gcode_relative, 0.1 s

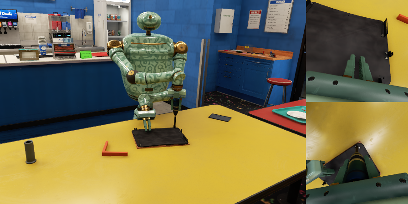R 451 119 150, 3 -1 -100, 33 94 0, 36. L 490 -64 30, 71 1 -70, 2 -100 0, 12. Base. Camera 1896 -332 661, -93 19 -30, 19 98 3

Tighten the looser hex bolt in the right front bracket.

T1 G91 G1 X0.5 Y0.8 Z2.3 A0.0 B0.0 C0.0 S0.0
